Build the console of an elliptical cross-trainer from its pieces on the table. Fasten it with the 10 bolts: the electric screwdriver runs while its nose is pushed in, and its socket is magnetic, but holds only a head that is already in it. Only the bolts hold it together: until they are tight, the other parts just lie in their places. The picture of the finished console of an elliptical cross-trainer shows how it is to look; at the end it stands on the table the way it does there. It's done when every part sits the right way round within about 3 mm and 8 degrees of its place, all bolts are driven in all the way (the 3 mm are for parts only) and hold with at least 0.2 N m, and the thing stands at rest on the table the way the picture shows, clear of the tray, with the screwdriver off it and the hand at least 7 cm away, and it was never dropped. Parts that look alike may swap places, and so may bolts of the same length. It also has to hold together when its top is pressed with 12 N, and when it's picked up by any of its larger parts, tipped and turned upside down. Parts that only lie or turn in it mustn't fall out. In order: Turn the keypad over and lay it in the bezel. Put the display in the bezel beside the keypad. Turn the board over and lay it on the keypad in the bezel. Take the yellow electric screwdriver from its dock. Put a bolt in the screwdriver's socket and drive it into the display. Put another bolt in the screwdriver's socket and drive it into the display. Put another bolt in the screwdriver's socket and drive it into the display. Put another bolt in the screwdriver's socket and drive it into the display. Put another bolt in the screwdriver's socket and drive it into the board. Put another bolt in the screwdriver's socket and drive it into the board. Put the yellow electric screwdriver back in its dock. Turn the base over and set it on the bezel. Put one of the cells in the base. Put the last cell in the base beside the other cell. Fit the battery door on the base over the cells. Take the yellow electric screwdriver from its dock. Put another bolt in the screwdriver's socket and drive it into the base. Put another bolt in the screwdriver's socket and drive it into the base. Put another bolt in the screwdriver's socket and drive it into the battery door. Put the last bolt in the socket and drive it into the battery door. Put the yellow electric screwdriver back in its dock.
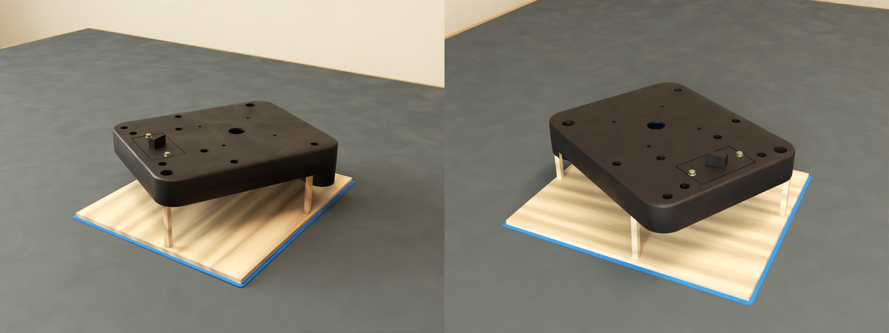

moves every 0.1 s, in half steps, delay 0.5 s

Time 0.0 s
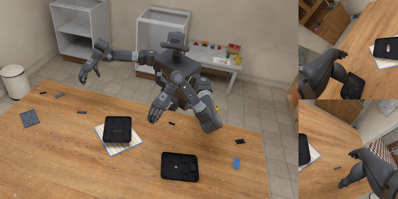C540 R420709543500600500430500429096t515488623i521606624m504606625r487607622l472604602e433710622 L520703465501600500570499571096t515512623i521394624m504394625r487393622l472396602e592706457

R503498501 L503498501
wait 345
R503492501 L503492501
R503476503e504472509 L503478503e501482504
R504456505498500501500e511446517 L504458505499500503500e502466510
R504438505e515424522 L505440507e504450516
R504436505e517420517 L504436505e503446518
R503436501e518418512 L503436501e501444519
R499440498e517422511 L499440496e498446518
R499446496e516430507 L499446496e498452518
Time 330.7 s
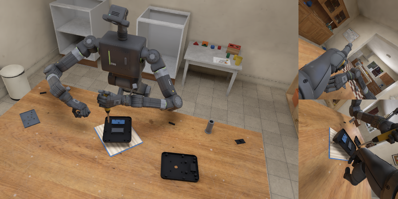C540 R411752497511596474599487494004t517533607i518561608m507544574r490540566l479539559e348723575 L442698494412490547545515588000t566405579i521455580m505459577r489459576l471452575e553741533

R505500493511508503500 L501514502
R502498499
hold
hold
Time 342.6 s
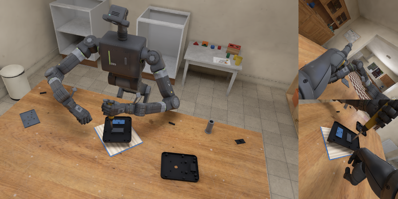C540 R414755493500600500596500474004t517533607i518561608m507544574r490540566l479539559e354720563 L445708492412488546544516588000t566405579i521455580m505459577r489459576l471452575e551748541

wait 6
L499498503
L498502501
L498504501
L500506500
L501504502
L498506501
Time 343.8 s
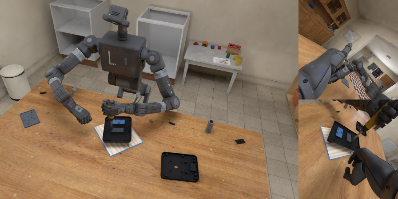C540 R414755493500600500596500474004t517533607i518561608m507544574r490540566l479539559e354720563 L445708492412488546544516588000t566405579i521455580m505459577r489459576l471452575e550748541

L498504501
L499506503
L501504502
L501504502
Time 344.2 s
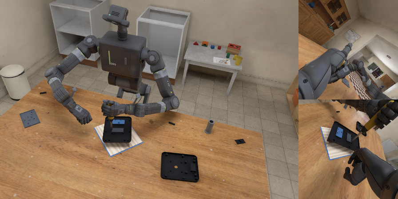C540 R414755493500600500596500474004t517533607i518561608m507544574r490540566l479539559e354720563 L445710492412488546544516588000t566405579i521455580m505459577r489459576l471452575e550749542

L501502502
hold
hold
hold
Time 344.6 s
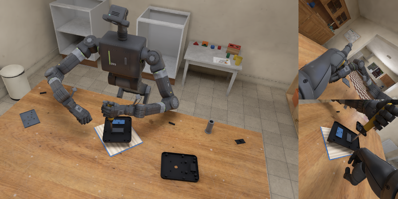C540 R414755493500600500596500474004t517533607i518561608m507544574r490540566l479539559e354720563 L445711492412488546544516588000t566405579i521455580m505459577r489459576l471452575e549750543

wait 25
L501500502
L501506502
L499510503
L499512503
L499512503
hold
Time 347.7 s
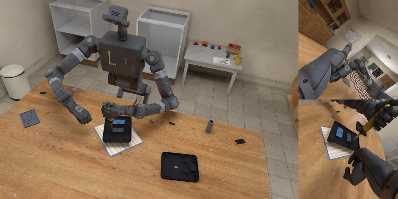C540 R414755493500600500596500474004t517533607i518561608m507544574r490540566l479539559e354720563 L445712492412488546544516588000t566405579i521455580m505459577r489459576l471452575e549750543

Lm500500495
hold
L500508500
hold
